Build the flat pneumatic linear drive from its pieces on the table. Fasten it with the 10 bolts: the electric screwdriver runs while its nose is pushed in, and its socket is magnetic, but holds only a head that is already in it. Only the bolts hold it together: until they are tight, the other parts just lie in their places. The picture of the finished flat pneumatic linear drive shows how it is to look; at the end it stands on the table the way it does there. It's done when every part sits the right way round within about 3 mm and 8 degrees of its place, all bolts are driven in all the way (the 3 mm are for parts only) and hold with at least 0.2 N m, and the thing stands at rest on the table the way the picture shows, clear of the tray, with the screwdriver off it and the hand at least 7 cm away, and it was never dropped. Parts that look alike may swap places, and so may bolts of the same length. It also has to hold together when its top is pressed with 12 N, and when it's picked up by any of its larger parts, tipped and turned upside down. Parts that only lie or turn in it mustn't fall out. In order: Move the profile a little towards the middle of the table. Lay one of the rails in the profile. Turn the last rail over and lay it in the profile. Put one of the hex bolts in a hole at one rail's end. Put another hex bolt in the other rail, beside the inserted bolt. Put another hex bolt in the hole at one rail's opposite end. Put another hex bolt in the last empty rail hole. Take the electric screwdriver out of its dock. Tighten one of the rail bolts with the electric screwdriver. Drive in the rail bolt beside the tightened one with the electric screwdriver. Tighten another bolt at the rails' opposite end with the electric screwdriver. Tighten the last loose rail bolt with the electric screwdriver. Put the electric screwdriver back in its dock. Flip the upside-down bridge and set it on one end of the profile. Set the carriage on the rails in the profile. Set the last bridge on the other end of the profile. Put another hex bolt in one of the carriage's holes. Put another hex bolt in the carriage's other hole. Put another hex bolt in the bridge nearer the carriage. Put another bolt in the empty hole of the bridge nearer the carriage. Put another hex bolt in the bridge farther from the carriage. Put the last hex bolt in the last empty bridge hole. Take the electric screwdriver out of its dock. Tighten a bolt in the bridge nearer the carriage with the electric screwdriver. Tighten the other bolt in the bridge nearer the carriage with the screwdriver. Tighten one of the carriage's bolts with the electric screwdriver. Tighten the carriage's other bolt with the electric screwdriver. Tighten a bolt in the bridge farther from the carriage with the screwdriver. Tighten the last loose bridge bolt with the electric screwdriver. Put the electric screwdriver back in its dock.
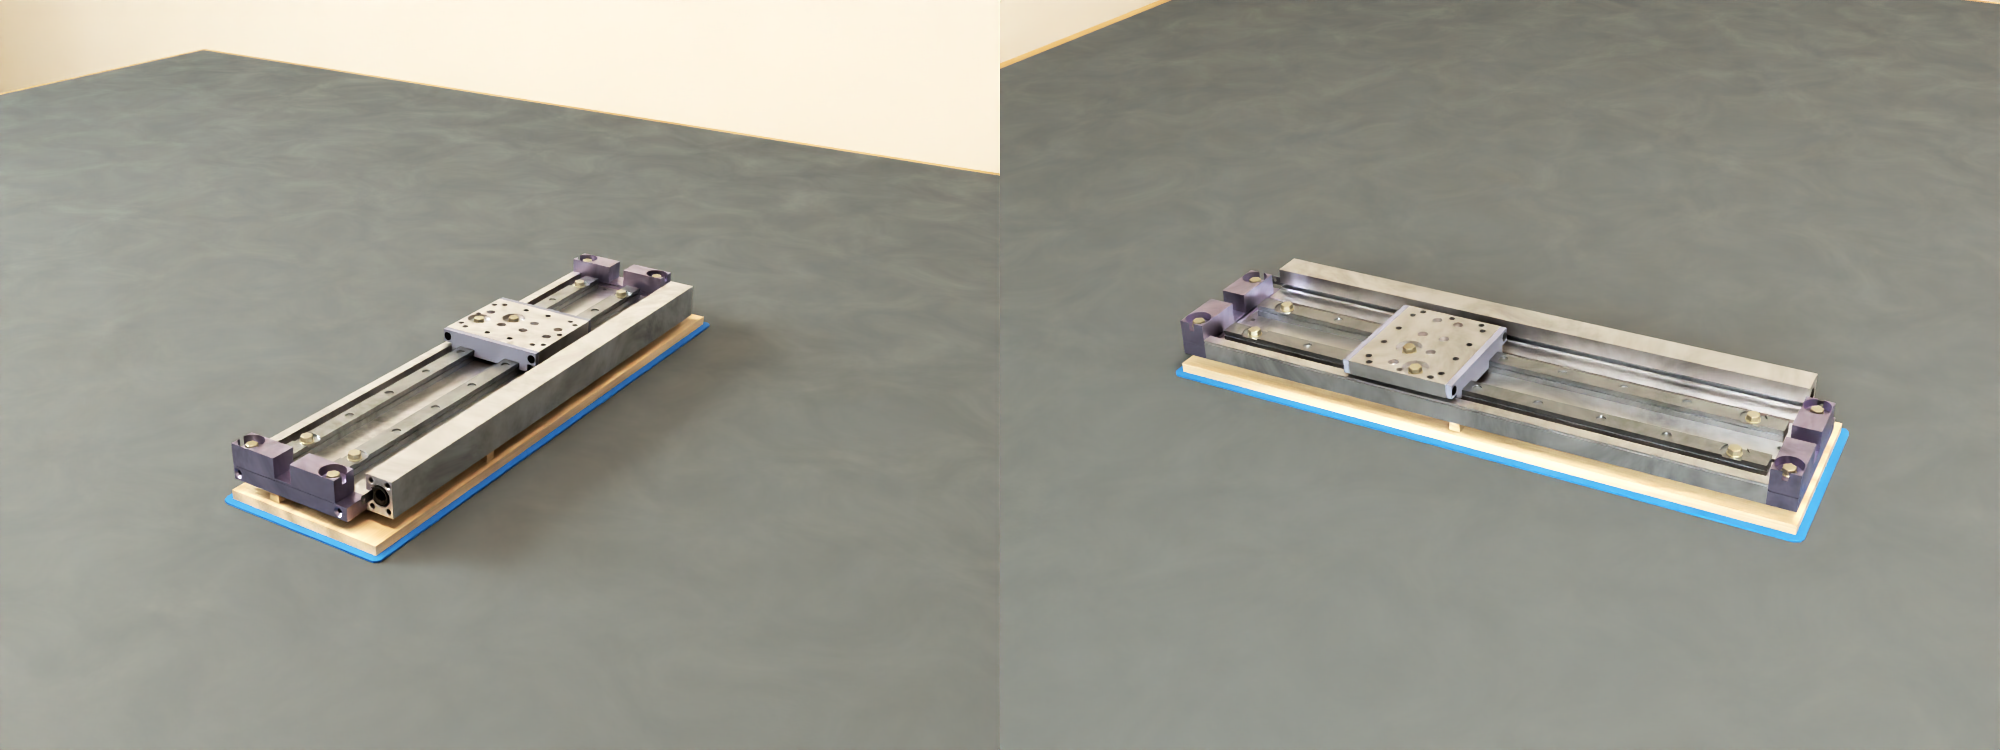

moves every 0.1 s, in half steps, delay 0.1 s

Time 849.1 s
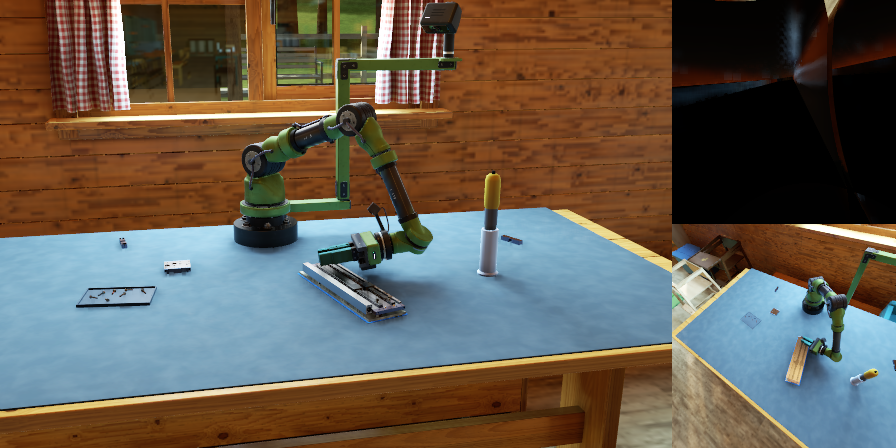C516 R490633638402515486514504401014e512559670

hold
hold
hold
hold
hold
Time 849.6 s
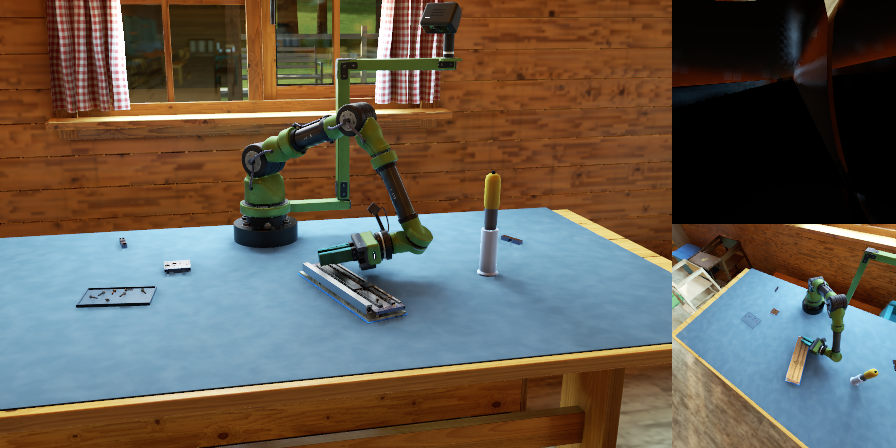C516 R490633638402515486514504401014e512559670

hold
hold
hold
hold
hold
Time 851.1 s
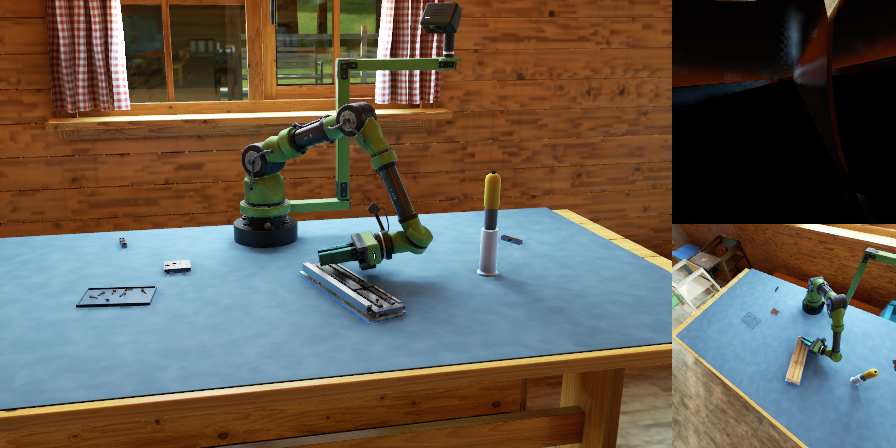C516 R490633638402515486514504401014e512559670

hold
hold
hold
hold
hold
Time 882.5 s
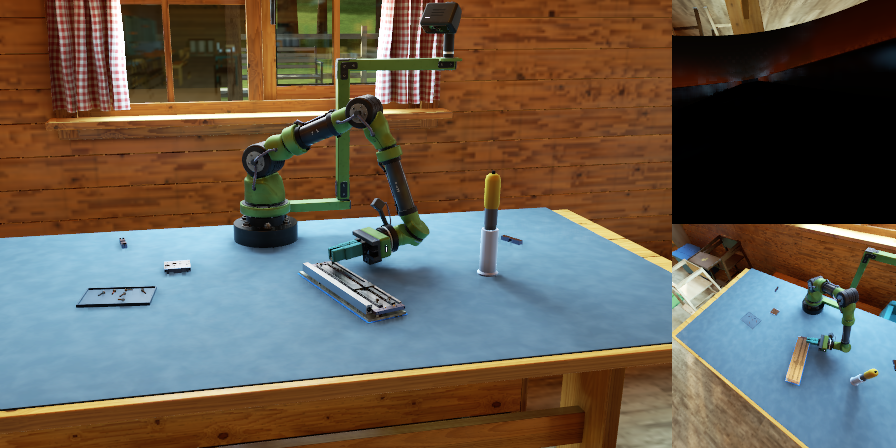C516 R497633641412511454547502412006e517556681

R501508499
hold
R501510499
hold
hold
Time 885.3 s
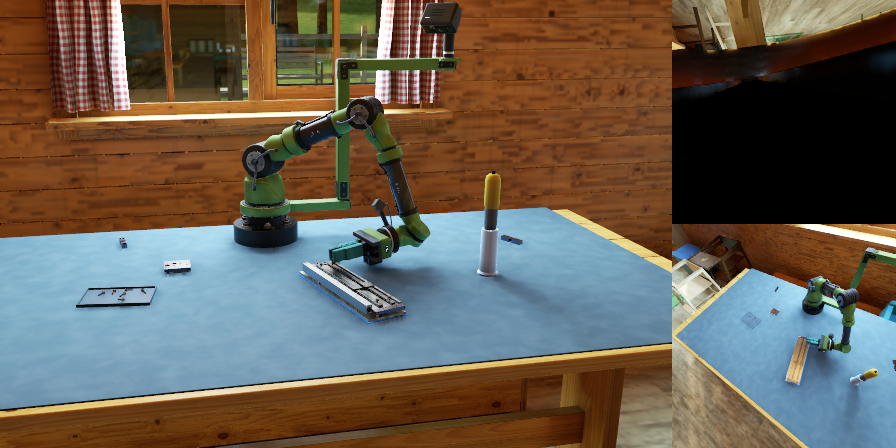C516 R497633641412511454546502411006e518556681

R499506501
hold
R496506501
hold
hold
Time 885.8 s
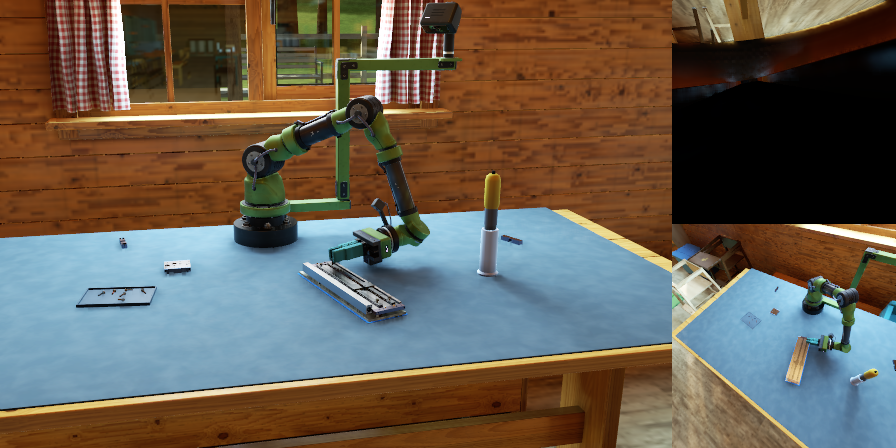C516 R497633641412511453547502412006e517556681

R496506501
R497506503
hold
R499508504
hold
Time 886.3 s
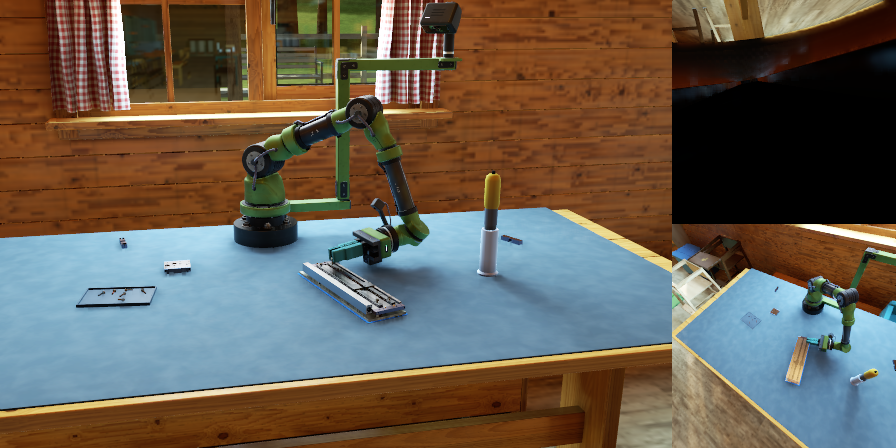C516 R497633641412511453547502412006e517556681

R499506504
hold
R501506504
R503506503
R504506501
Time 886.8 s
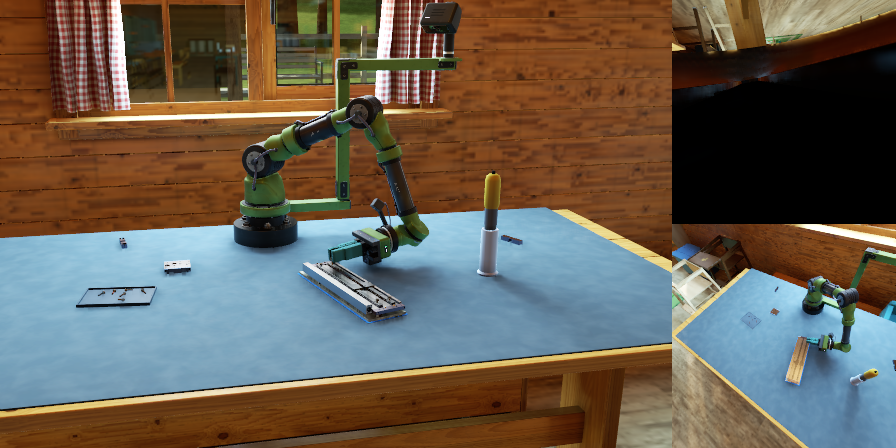C516 R497633642412511454547502412006e517556681

hold
R506504500
R506506497
hold
R503506494
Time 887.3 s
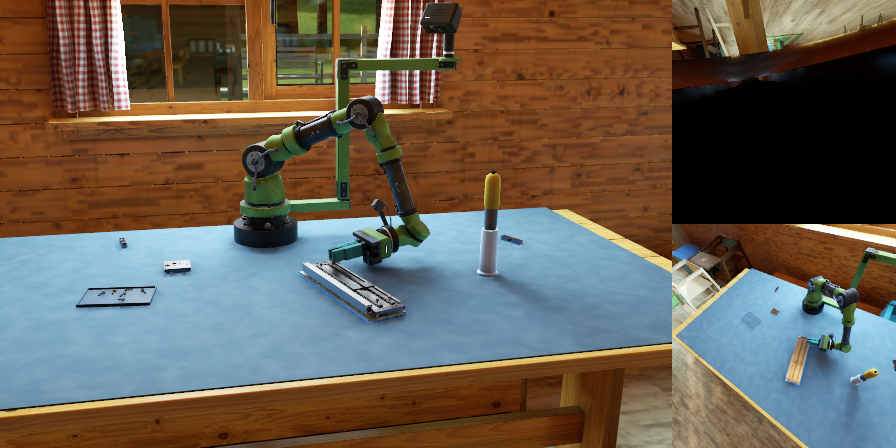C516 R497633642412511454546502411006e518556682

hold
R502506493
hold
hold
R497506497
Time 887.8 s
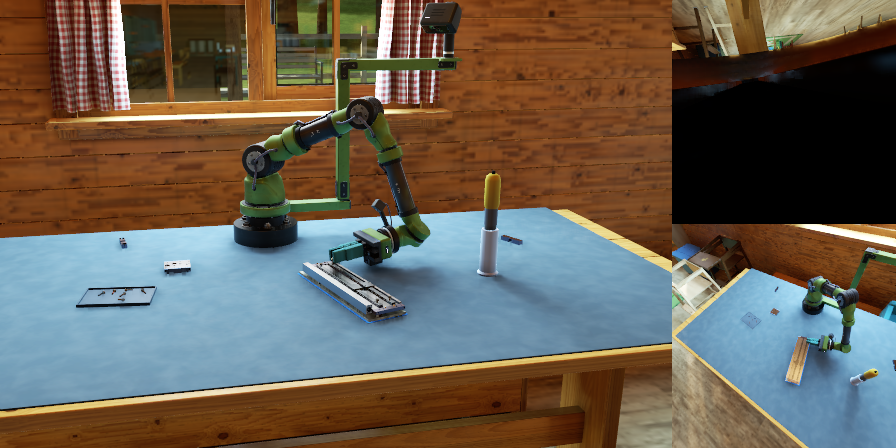C516 R498633641412511454546502411006e518556681

R496506499
hold
R494504500
hold
R494504500
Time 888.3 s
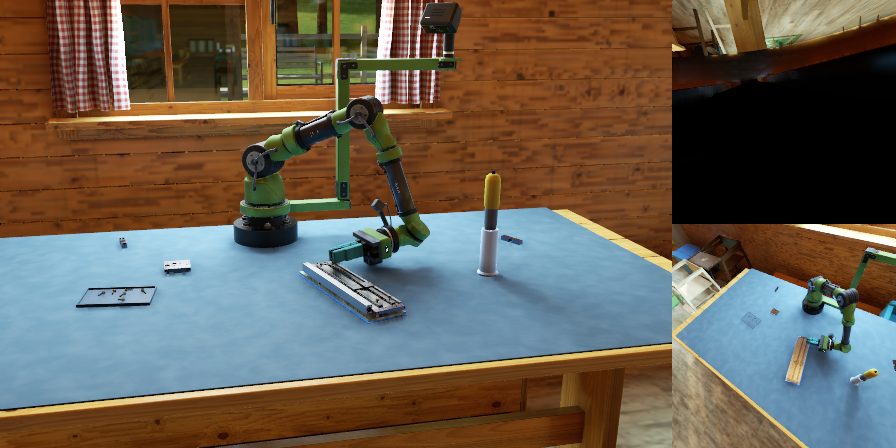C516 R497633641412512454547502412006e517556681

R494504503
R497504503
R500504503
R501506501
hold
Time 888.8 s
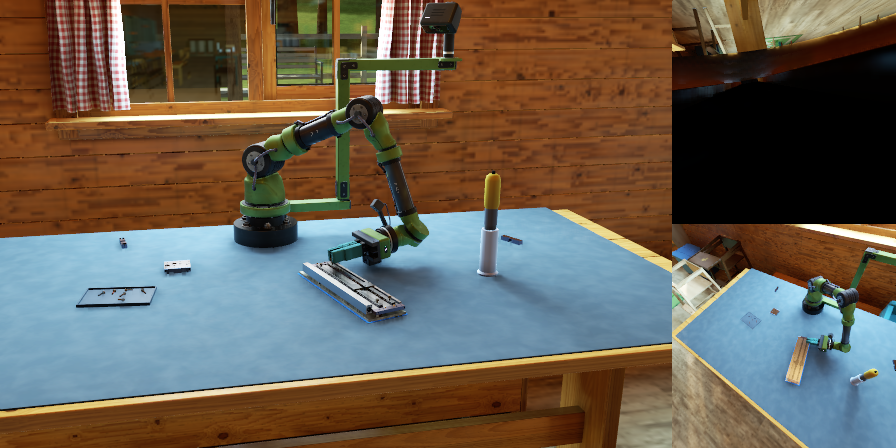C516 R497633641412511454547502412006e517556681

hold
hold
hold
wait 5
R501506501501500499514
R501506501501500499508
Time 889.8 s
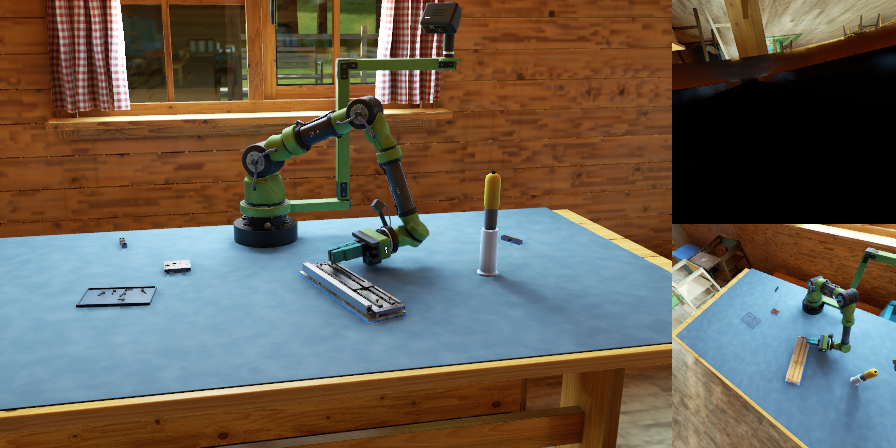C516 R497633641412511454547502412006e518556681

hold
R501506501503500497500
R500502500
hold
hold
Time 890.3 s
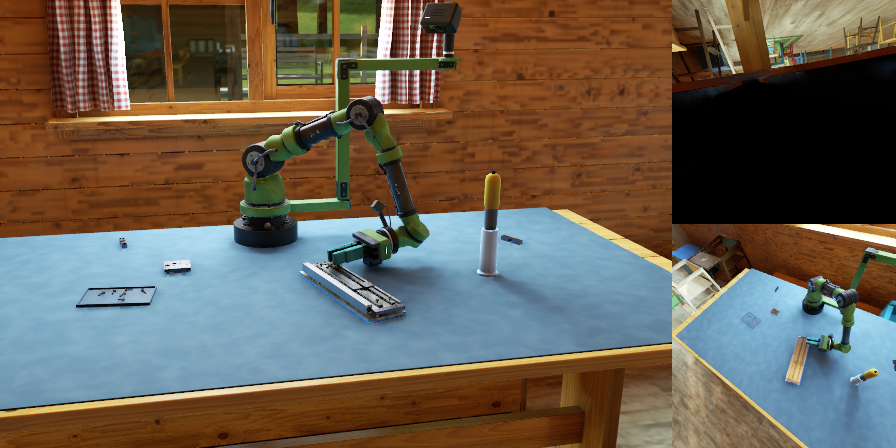C516 R497634641412512454547503412014e518557681

hold
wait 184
R500496500
R500494500
R501492499
R501492499
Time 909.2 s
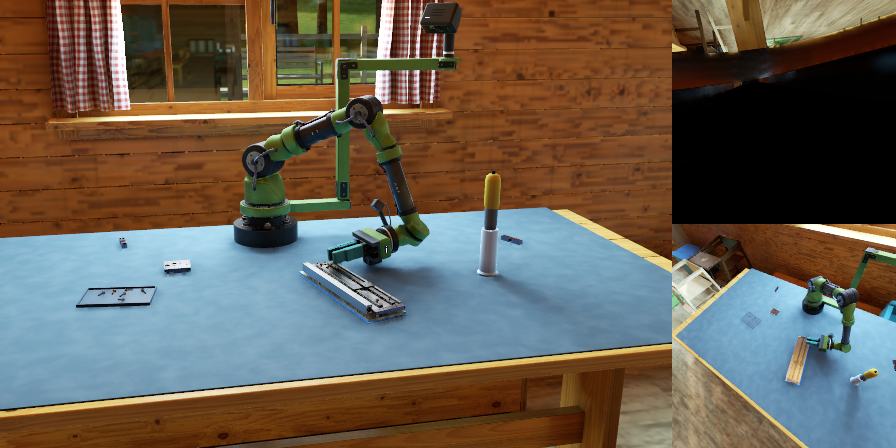C516 R497633641412512454547502412014e517556681

R501492501
R501492501
R500488500500500497500
R499482499504500493516
R497486497509500483500
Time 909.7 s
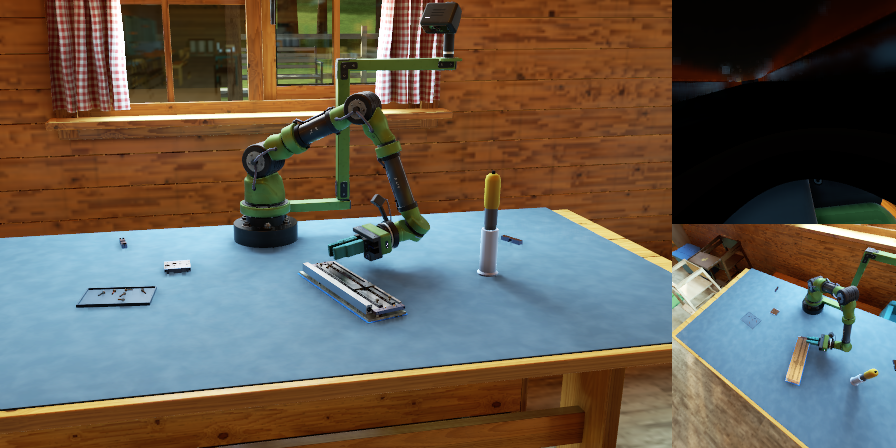C516 R497630641412514454547502412014e516554682

R496494499512500475500
R496502499515502469500
R496506499516502465500
R496508499516500465500
R497508497516500468500e441458482
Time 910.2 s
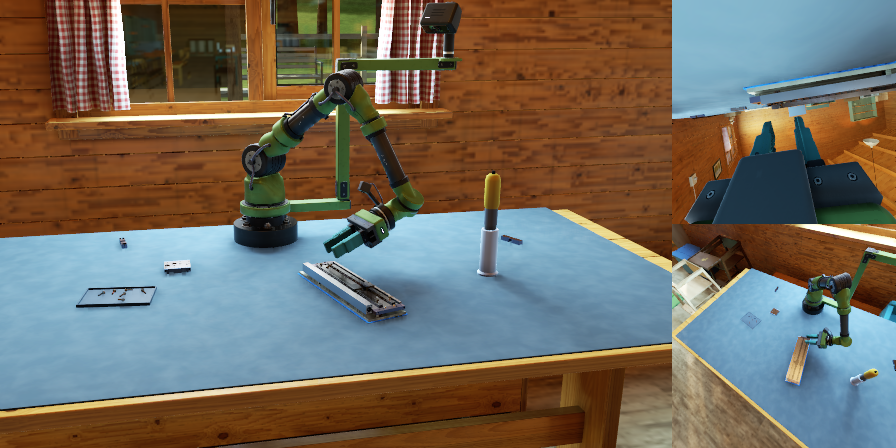C516 R496630641420542458547502412030e505541678

R499508499516502468500
R500506500516502465500
R500506500516500465500
R500506497516500468500
R501504499516502468500
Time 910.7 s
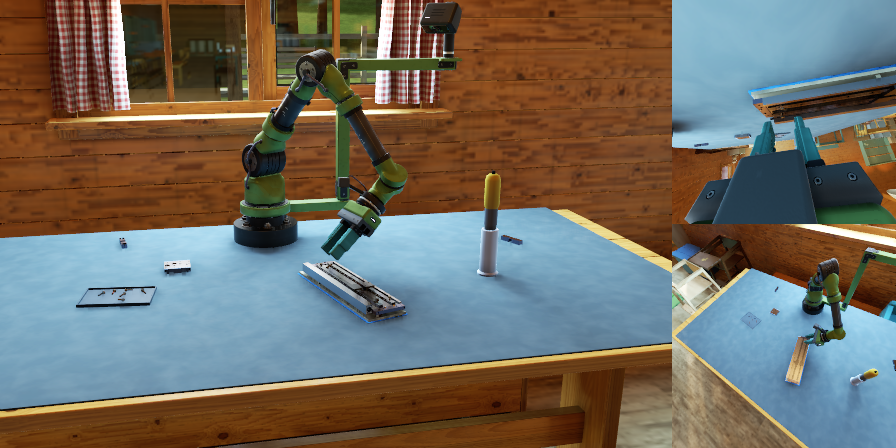C516 R496632640438571468547501412030e489530676

R500502500516502465500
R500502500516500465500
R501504499515500466500
R503504500516500468500
R501504501517500466500
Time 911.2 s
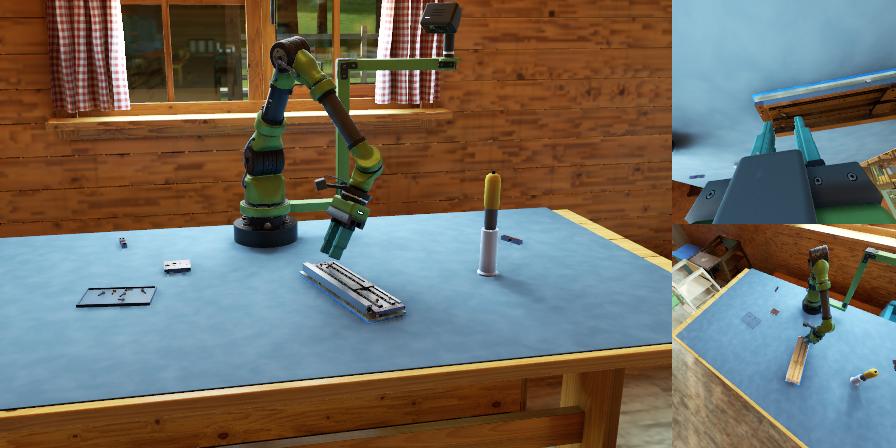C516 R496633640463591481547500412030e474523677

R501502499516500465500
R501500499515500466500
R501500499516500468500
R501498499517500466500
R503498500516502465500
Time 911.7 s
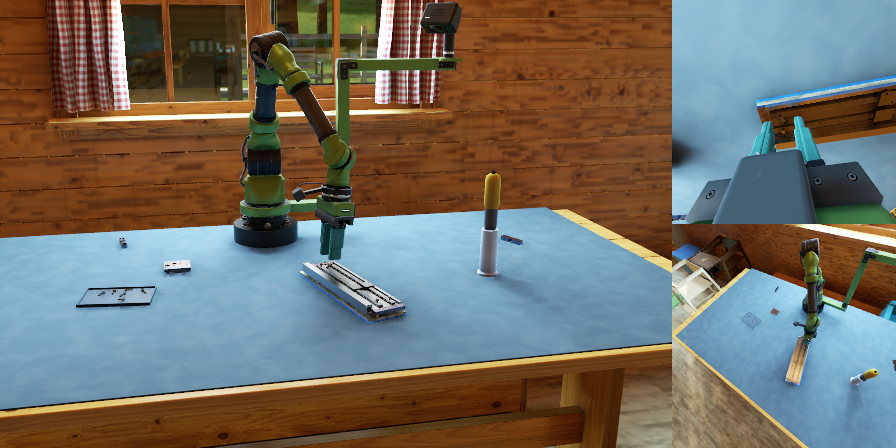C516 R497633640494600497547500412030e462520678

R503498500516502465500
R503498500517500466500
R504496501516498468500
R503498503516500468500
R501500501515500469500
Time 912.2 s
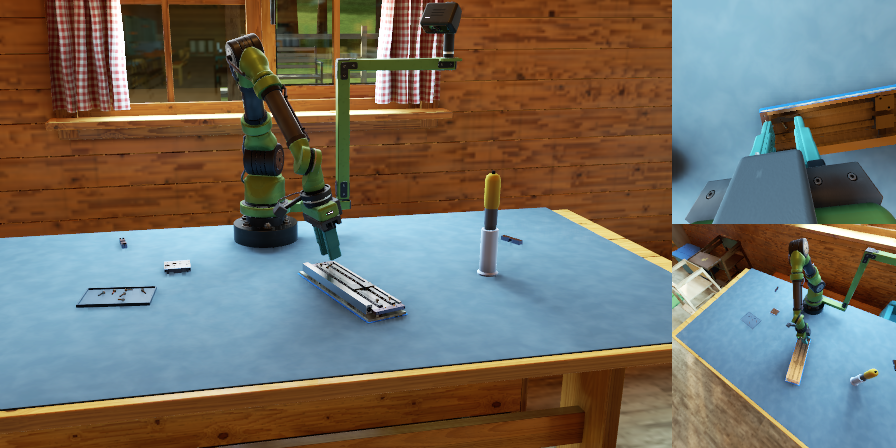C516 R498632640525596513547500412030e448521674

R503498500512500475500
R503496500507500482500
R501498499504500490500
hold
hold
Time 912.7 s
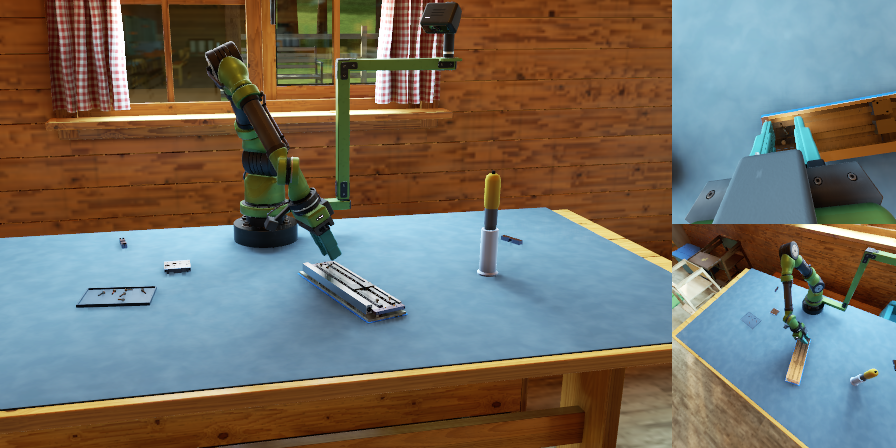C516 R498632640541589521546499411030e437526669

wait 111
R500500500500500500484
R500504500
R500510500
R500512500
R500510500
R500510500
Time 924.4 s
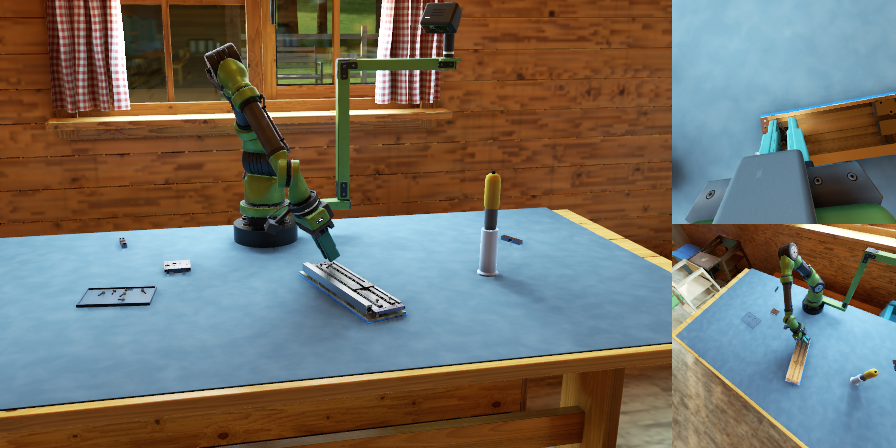C516 R498633640541589521546500411014e437527668

R500512500
R499512499
R499512499
R499512499
R500510500
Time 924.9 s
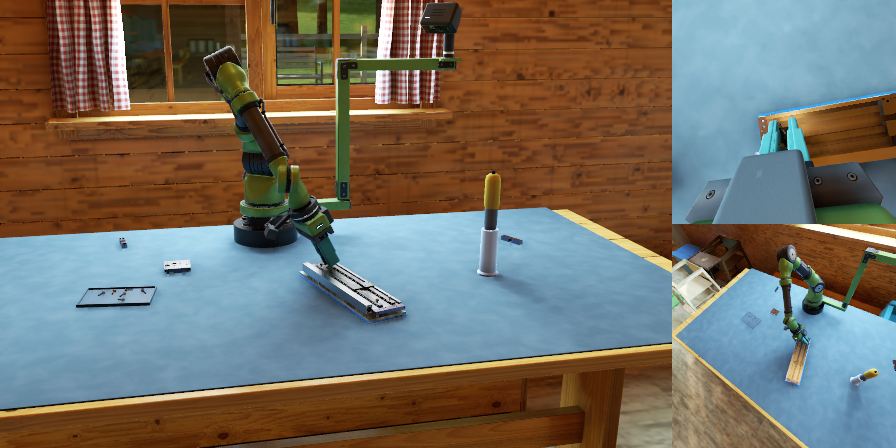C516 R498637640541589521546500411014e437529666

R501506501
hold
hold
hold
hold
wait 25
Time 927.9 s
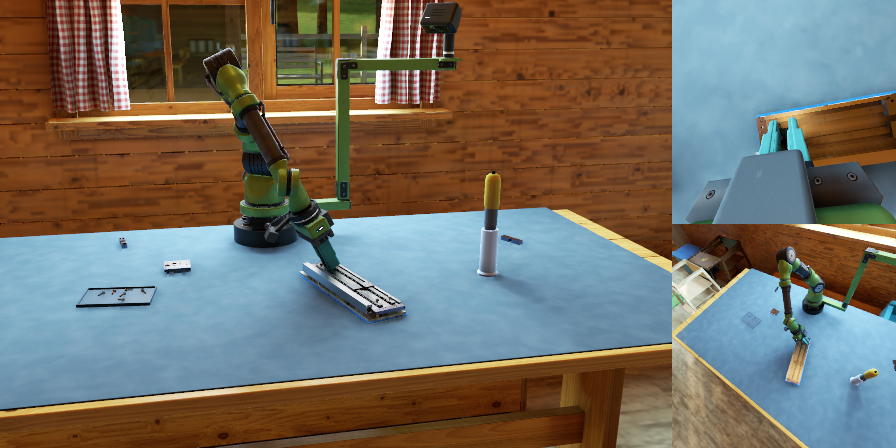C516 R498638640541589521546500411014e437530665

hold
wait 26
R500500500501498499486
hold
R500500500500500500500
hold
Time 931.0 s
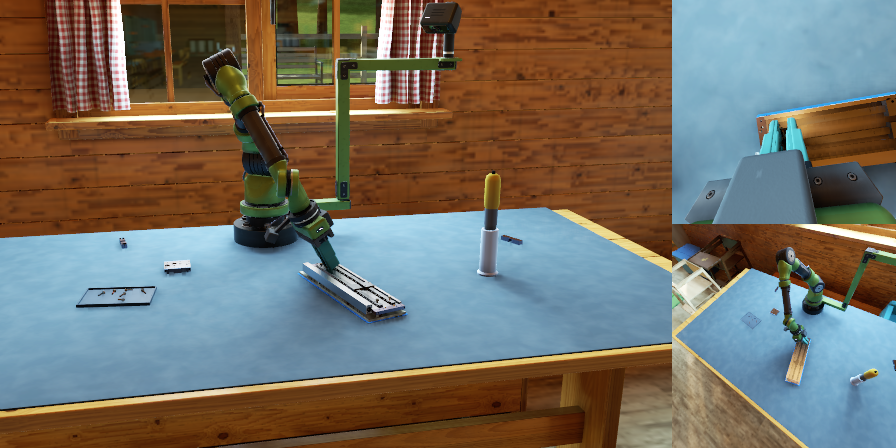C516 R498638640541588522547500412006e437530664

R500500500
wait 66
R500498500
R500494500
R500492500
R500492500
R501490499
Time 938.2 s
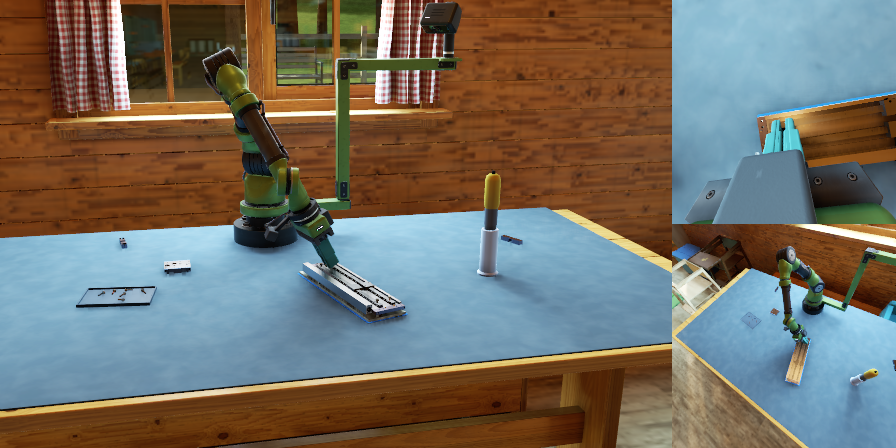C516 R498637640541588522547500412006e437529665

R501490499
R500488500
R500482500
R485478487497502506500
R461480466493504515500
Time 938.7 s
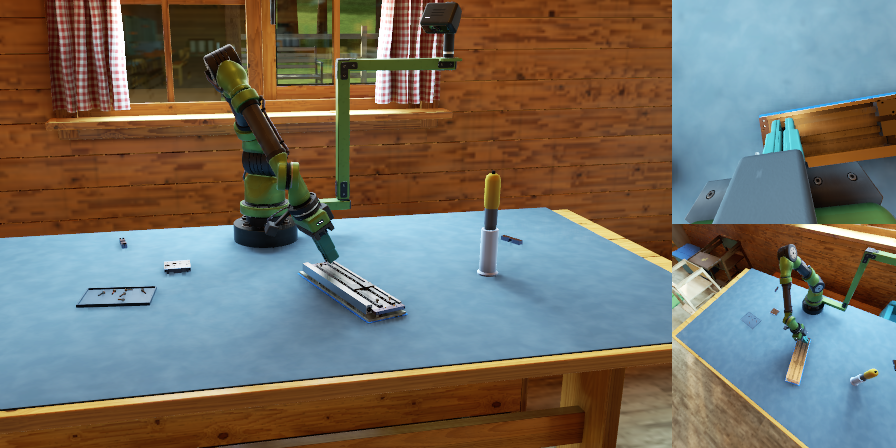C516 R498633640541588522547500412006e437527668

R448486453490504524500
R448498453487506530500
R453508457485506531500
R457514461485506531500
R459518464487506532500
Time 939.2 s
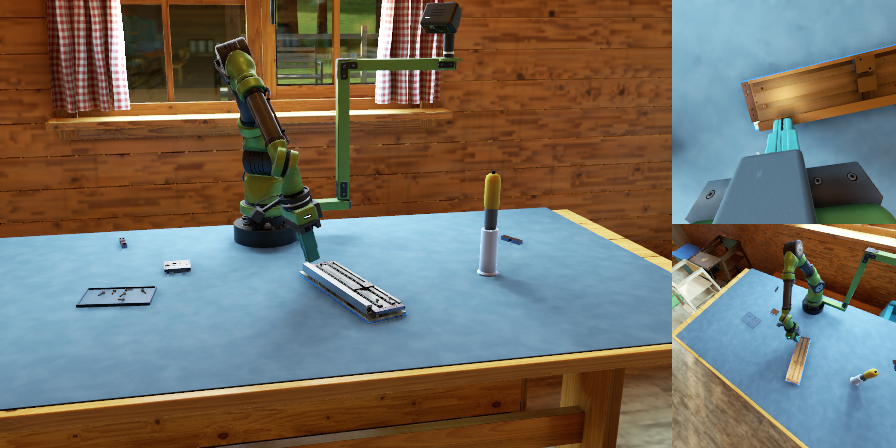C516 R486631628522597510543500410002e443523672

R464522468487506532500
R468526473487506530500
R471530476490506527500
R478532483493504518500
R490532493497502508500
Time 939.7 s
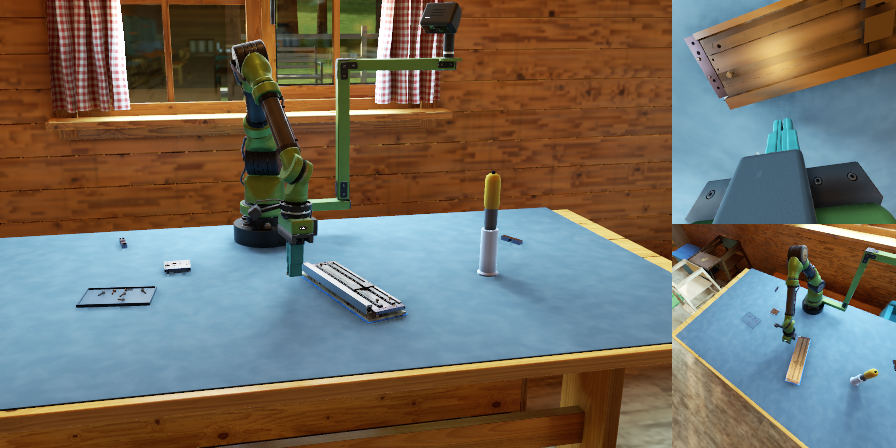C516 R477638620494600498537500407002e453525668

R497526500
R500518500
R500510500
R500504500
hold
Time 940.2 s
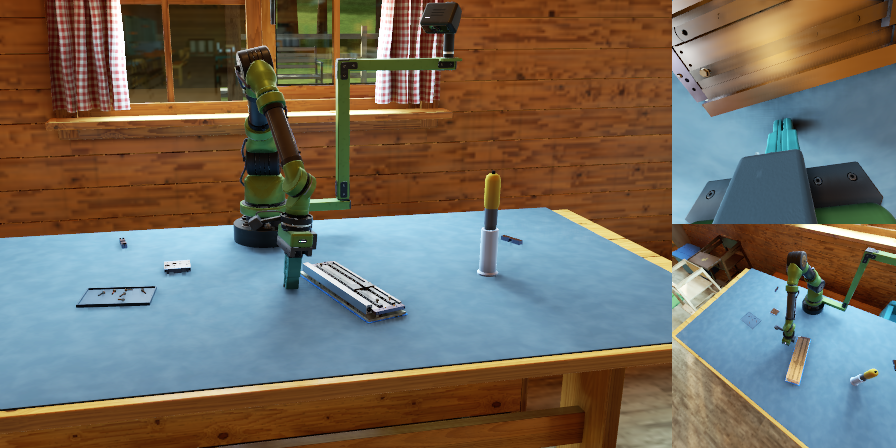C516 R475643619491600496537500407002e455527664

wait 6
R500504500499500501514
R500504500499500501512
hold
hold
hold
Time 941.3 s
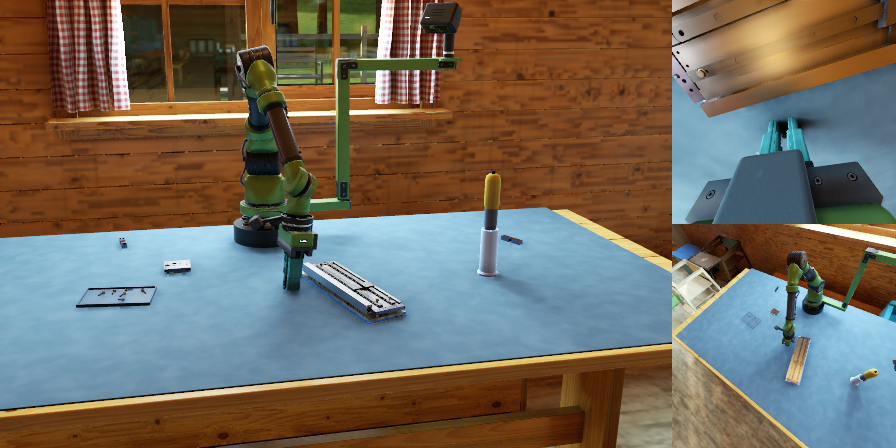C516 R475643618490599495537499407014e455527665

hold
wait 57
R499502504501498499500
R494500503
R490496501503498497500
R487496496503496494500
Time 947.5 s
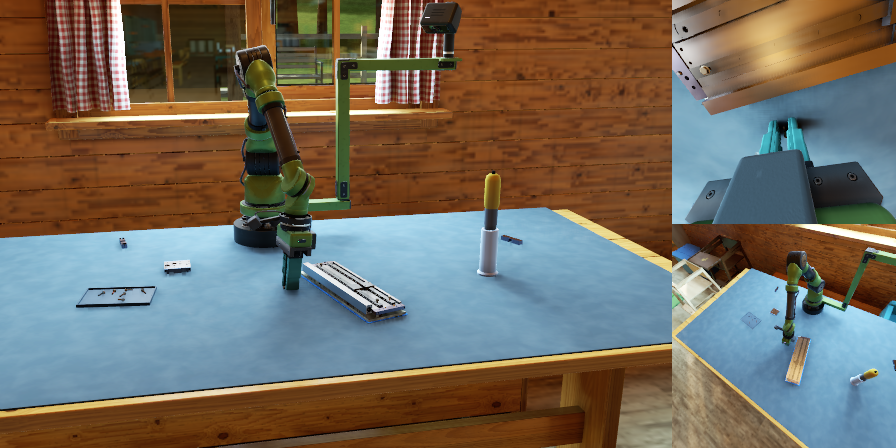C516 R475643619491600496538500407014e454527665

R487498493503496492500
R485502493503496492500
R485500496504494493500
R485498496503494494500
R490498496501498496500
